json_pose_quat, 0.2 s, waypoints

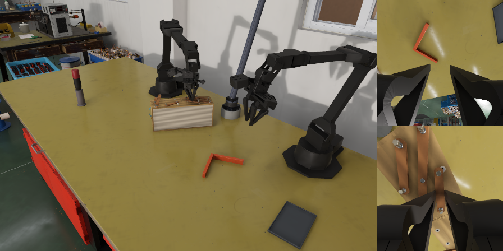R 225 -57 143, 1 2 -100, 83 56 2, 12. L 328 334 231, 25 -14 -96, 47 88 -1, 30. Camera 1002 781 664, -58 -64 -50, -74 67 1
{"right": {"position": [0.225, -0.057, 0.143], "rotation": [0.001, 0.472, 0.882, 0.011], "gripper": 0.012}, "left": {"position": [0.328, 0.334, 0.231], "rotation": [0.139, 0.237, 0.961, -0.037], "gripper": 0.030}}

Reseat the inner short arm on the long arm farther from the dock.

{"right": {"position": [0.224, -0.055, 0.152], "rotation": [-0.003, 0.516, 0.856, 0.013], "gripper": 0.008}, "left": {"position": [0.329, 0.333, 0.232], "rotation": [0.140, 0.239, 0.960, -0.039]}}
